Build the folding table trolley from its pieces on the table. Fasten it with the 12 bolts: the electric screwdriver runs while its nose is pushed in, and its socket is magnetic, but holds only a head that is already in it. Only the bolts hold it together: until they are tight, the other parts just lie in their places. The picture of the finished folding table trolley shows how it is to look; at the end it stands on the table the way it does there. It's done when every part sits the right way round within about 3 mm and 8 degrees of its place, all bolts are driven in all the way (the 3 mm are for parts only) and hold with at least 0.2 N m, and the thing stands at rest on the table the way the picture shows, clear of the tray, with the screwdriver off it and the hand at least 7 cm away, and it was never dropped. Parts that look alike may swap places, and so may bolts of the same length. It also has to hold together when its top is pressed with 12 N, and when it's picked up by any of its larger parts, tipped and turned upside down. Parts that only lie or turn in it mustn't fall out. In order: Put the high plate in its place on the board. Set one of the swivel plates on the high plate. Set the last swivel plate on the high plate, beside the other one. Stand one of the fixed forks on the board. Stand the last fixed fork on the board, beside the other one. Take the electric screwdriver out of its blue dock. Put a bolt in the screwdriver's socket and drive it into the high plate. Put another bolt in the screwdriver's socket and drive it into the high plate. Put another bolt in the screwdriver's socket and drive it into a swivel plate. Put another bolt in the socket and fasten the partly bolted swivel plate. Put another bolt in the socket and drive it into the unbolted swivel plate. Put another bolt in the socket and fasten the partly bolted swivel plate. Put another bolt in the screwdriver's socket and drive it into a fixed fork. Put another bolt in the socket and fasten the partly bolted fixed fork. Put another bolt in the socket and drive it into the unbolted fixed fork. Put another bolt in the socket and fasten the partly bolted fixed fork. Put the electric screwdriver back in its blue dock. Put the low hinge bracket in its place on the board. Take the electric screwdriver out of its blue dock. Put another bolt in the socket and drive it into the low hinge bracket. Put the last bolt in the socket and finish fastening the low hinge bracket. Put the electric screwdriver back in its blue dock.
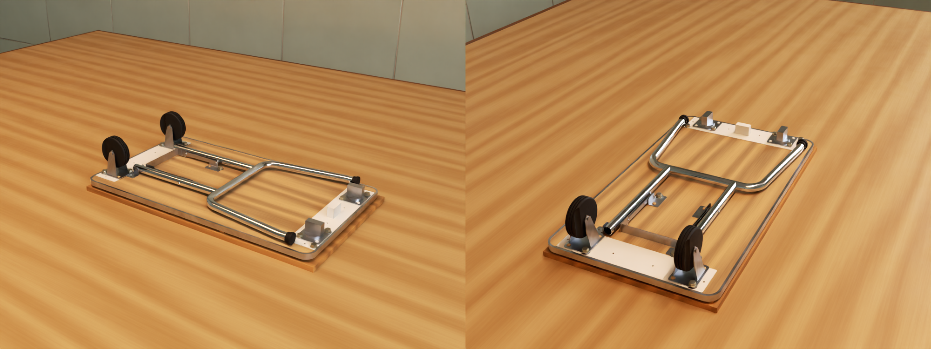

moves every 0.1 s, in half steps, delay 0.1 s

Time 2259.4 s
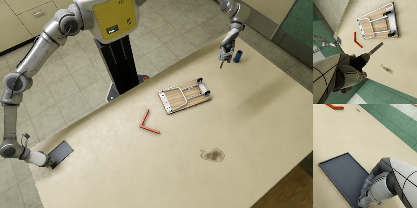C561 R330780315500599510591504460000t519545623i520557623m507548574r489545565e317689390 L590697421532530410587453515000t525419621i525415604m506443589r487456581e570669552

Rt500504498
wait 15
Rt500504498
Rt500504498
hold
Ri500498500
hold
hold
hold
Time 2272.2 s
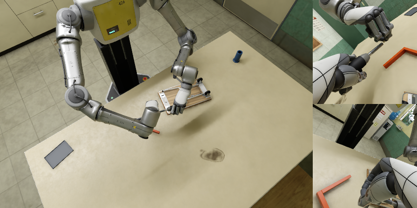C561 R479748371506600500493501600000t519545623i519557624m507547574r489545565e401682362 L517755378497597475541524588000t525419621i525415604m506444589r487456580e537730498

Rt500503499
Rt500503499
Rt500503499
Rt500503499
Rt500503499
Rt500503499
Rt500503499
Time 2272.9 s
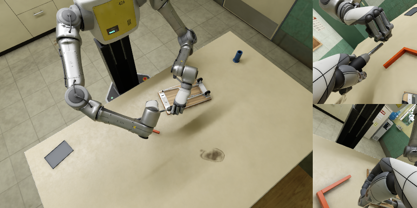C561 R479748371506600500493501600000t519545623i519556624m507547574r489545565e401682362 L517755378497597475541524588000t525419621i525415604m506444589r487456580e537730498

R501498503500498500500t500503499
R503498502t500503499
R506496502498498499500t500503499
R508496503t500503499
R507498504t500503499
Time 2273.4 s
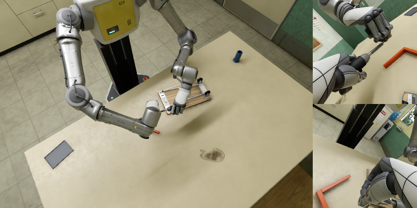C561 R480748371507600499492501600000t519545623i520556624m507547574r489545565e403682362 L517755378497597475541524588000t525419621i525415604m506444589r487456580e537730498

R505498503t500503499
Rt500503499
R500496504t500503499
R500496504t500503499
R501498503t500503499
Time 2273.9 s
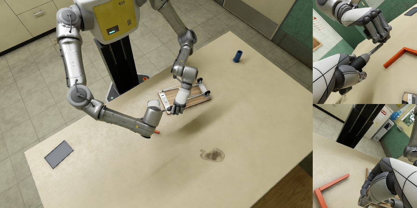C561 R482748371507600499491501600000t519545623i519556624m507547574r489545565e404682362 L517755378497597475541524588000t525419621i525415604m506444589r487456580e537730498

R501498503t500503499
R502498504t500503499
R502496504t500503499
R502494504t500503499
R502496504489502498500t500503499 L497496505509498501500
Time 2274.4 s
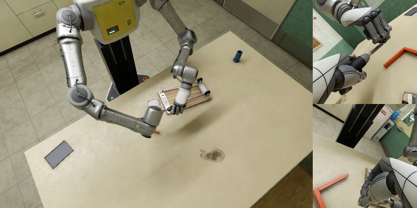C561 R483748372507600499491501600000t519545623i519556624m507547574r489545565e405682362 L517755378496597475541524588000t525419621i525415604m506444589r487456580e537730498

R501496506475506494500t500503498 L496494510524494503500
R500498507467508493500t500503498 L495492511532492506500
R499496509465508495500t500503498 L493490515536492507500
R499494509467508493500t500503499 L493490515536492507500e507478452
R497496508467508493500t500503499 L494490513536492507500
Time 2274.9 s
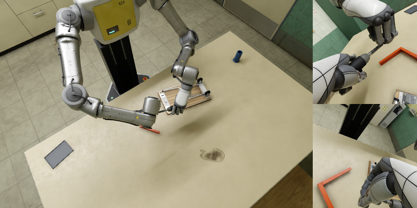C561 R483748372510597477497524597000t519545623i520556624m507547574r489545565e401677360 L517755381493600496535507593000t525419621i525415604m506444589r487456580e540726492

R497496508467508493500t500503499 L494490510536492507500
R498498506465510495500t500503499 L494488510536492504500r500500495
R500498507465510495500t500503499 L495486511536492504500
R501500510467508493500t500503499 L495484511535492505500m500501497
R498500506475506494500t500503499 L496488507524494503500
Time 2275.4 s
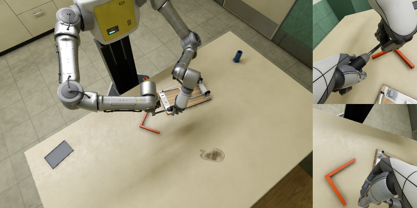C561 R483748372512583445507554584000t519545623i519557624m507547574r489545565e400669358 L515753385486595528528477593000t525419621i525415604m506444589r488457580e541720480

R495500504t500503499 L498494503512498500500
R492500502t500503499
R490502501t500503499
R490502501t500503499
R492500502t500503499
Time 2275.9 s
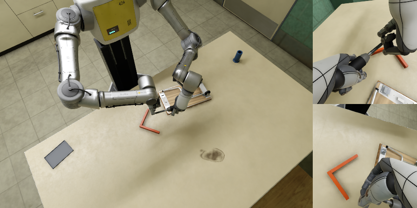C561 R482748372512576437511563577000t519545623i519557624m507547574r489545565e401667358 L514752386484591539526466590000t525419621i525415604m506444589r488457580e541717475

R493498500i500498499
R491500499m499500502r500500501
R493500500r500500502
Rm500500503
Rm500500502r500499502 L499494502
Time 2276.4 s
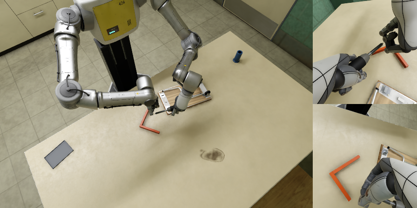C561 R480749372512576437511562577000t519546623i520556624m507547575r489545566e399667358 L515752386484591539526466590000t525419621i525415604m506444589r488457580e541717475

hold
hold
hold
hold
hold
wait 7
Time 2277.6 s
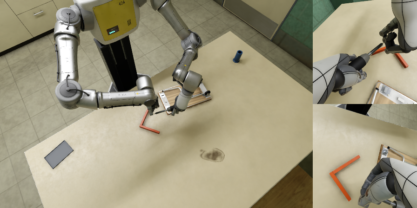C561 R480749372512576437511562577000t519546623i520556624m507547577r489544568e399667358 L515751386484591538526466590000t525419621i525415604m506444589r488457580e541717475

hold
hold
hold
hold
hold
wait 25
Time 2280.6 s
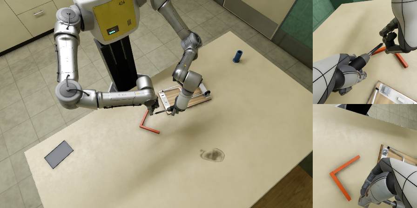C561 R480749372512576437511562577000t519546623i520556624m507547577r489544568e399667358 L515751386484591538526466590000t525419621i525415604m506444589r488457580e541717475

hold
hold
hold
hold
hold
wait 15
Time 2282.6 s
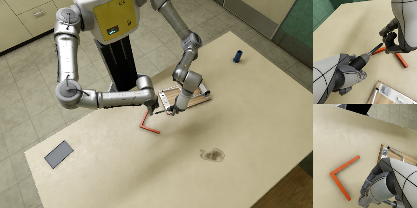C561 R480749372512576437511562577000t519546623i520556624m507547577r489544568e399667358 L515751386484591538526466590000t525419621i525415604m506444589r488457580e541717475

hold
hold
hold
hold
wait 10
R486490510t500501499i500499499m500500501r500500501 L513494506
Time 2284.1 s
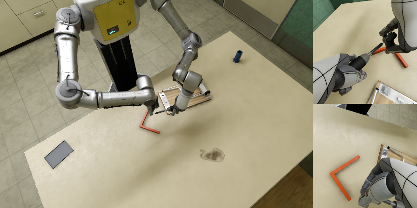C561 R480749372512576437511562577000t519546623i520556624m507547577r489544568e399667358 L515751386484591538526466590000t525419621i525415604m506444589r488457580e541717475

R469480518t500498499i500502500m500500502r500500502 L532488509498500499500
R451480507t499494499i499505500m500500502r500500503 L548480521498504489500
R435486487t499494500i499505500m500500502 L557472537496508476500
R435496468m500500502e438484493 L562470547495512466500
R444506454 L563468554496514462500
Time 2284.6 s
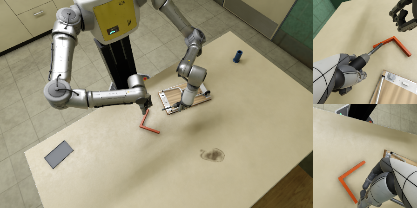C561 R469745371513576437511563577000t518541622i519561623m507547579r489543571e389664356 L527747392497593537525465590000t525419621i525415604m506444589r488457580e546714479

R455512452 L563468561497516460500
R460512458 L558468565498516458500
R466510468499500502500 L556470569497516456500
R472504477 L556472572497516456500
R483502486 L554476575499516454500
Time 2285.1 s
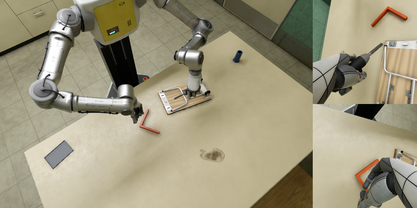C561 R457749360512576437510562577000t518540622i519562623m507547580r489543571e376663356 L545739408538587531523459588000t525419621i525415603m506444589r488457580e558708493

R492500495 L553478577499516454500
L552484578498518451500
L552488578496518450500
L550496574498518451500
L546502570498516451500
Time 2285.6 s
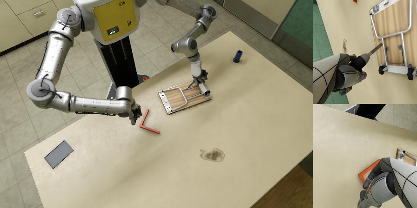C561 R456749359512576437510563577000t518540622i519562623m507547580r489543571e373663356 L562734428577561518517453586000t525419621i525415603m506444589r488457580e566701515

R499498502 L536514559497516456500i500506498
L528528546498514463500
L515538529499510476500
L503540514500504488500
L498534506
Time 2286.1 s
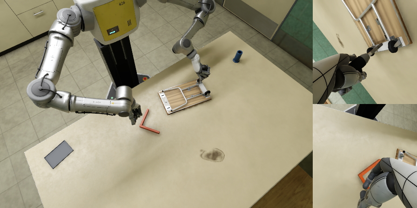C561 R456749359512576436510563577000t518540622i519562623m507547580r489543571e374663356 L570740440594533507511450586000t525419621i525415603m506444589r488457579e565700533

L498526503
L499516502
L499504502
hold
hold
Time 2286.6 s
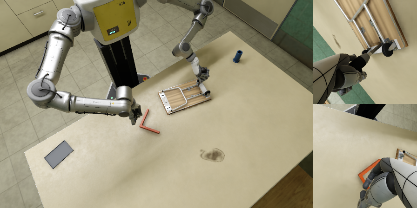C561 R456749359512576436510563577000t518540622i519562623m507547580r489543571e374663356 L570745440594532507511449585000t525419621i525415603m506444589r488457579e563703534

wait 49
L497498501
L497500501
L498500499
L497500498
hold
L497500501
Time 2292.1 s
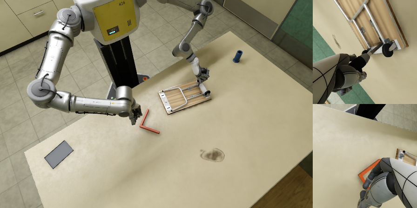C561 R456749359512576436510563577000t518540622i519562623m507547580r489543571e374663356 L570746440594532508511449585000t525419621i525415603m506444589r488457579e563703534

hold
hold
L496498502
L498498503
L499498502
L498498499
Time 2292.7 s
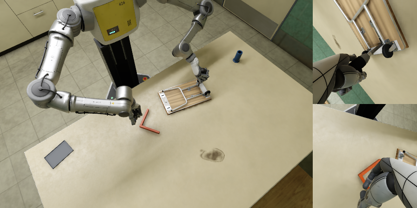C561 R456749359512576436510563577000t518540622i519562623m507547580r489543571e374663356 L570746440594532507511449586000t525419621i525415603m506444589r488457579e563704534

L497498498
L496498502
hold
L499498502499500502500
hold
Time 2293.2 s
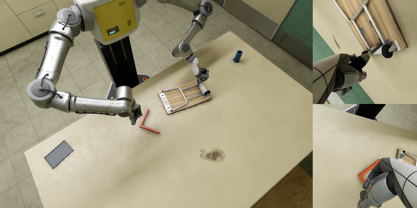C561 R456749359512576436510563577000t518540622i519562623m507547580r489543571e374663356 L570746440594532507511449585000t525419621i525415603m506444589r488457579e563704534

L497496501
hold
L497498501
L499500502
L499500502
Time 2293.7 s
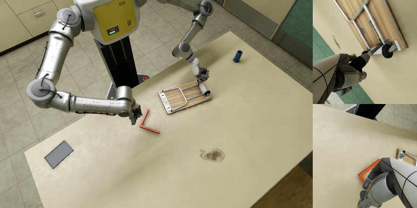C561 R456749359512576436510563577000t518540622i519562623m507547580r489543571e374663356 L570747440594533507511449585000t525419621i525415603m506444589r488457579e563704534

L500500500
hold
hold
L497496501
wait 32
L498494503
L497490505
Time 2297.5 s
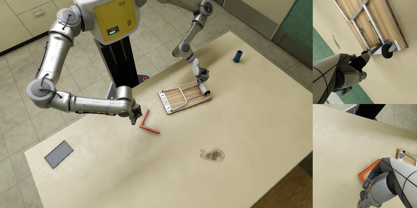C561 R456749359512576436510563577000t518540622i519562623m507547580r489543571e374663356 L570747440594533507511449585000t525419621i525415603m506444589r488457579e563704534

L495492504
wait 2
L499498502
hold
L497498501
hold
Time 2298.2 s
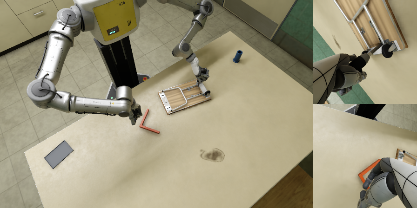C561 R456749359512576436510563577000t518540622i519562623m507547580r489543571e374663356 L570746440594533507511449586000t525419621i525415603m506444589r488457579e563704534

L498498503
hold
L498498499
L497498498
L494498501
hold
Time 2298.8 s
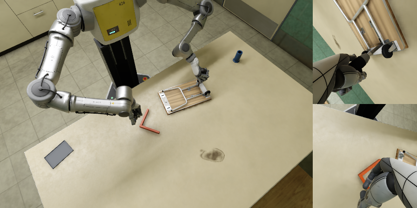C561 R456749359512576436510563577000t518540622i519562623m507547580r489543571e374663356 L570747440594533507511449586000t525419621i525415603m506444589r488457579e563704534

L501498503
hold
L497496501
hold
L499498502
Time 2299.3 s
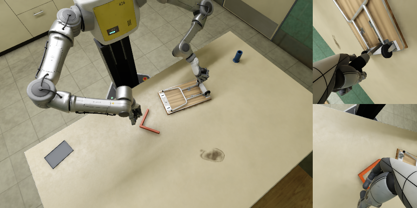C561 R456749359512576436510563577000t518540622i519562623m507547580r489543571e374663356 L570747440594533507511449586000t525419621i525415603m506444589r488457579e563704534

hold
hold
L497498501
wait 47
L499500502
L499502502e499494497
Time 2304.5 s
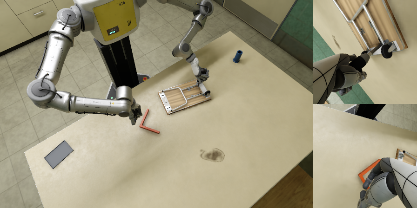C561 R456749359512576436510563577000t518540622i519562623m507547580r489543571e374663356 L570747440594533507511449586000t525419621i525415603m506444589r488457579e563704534

L497502501500500500500
L498502499
L499504502501500498500
L499506502
hold
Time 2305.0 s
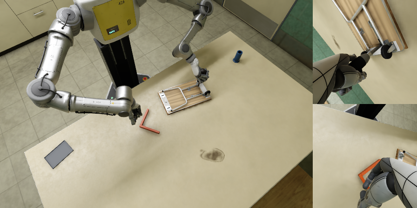C561 R456749359512576436510563577000t518540622i519562623m507547580r489543571e374662356 L570748440594532508511449585000t525419621i525415603m506444589r488457579e563704534

L500504500
L501504503
Lm500501497
L500504504500500496500
L498504503
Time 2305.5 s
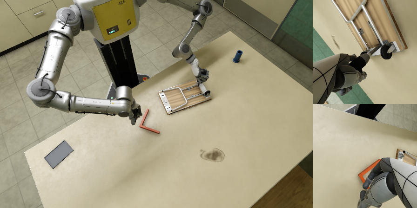C561 R456749359512576436510563577000t518540622i519562623m507547580r489543571e374662356 L570748440594532507511449586000t525419621i525415603m506444589r488457579e562704534

hold
L499504502
L502504501
hold
Lm500501496
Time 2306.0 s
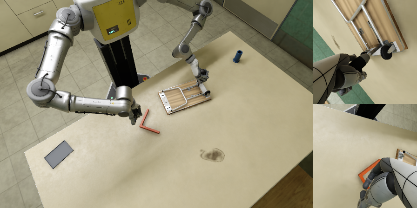C561 R456749359512576436510563577000t518540622i519562623m507547580r489543571e374662356 L570748440595532507510449586000t525419621i525415603m506444589r488457579e562704534

L500502504
hold
L501504503
hold
L500504504
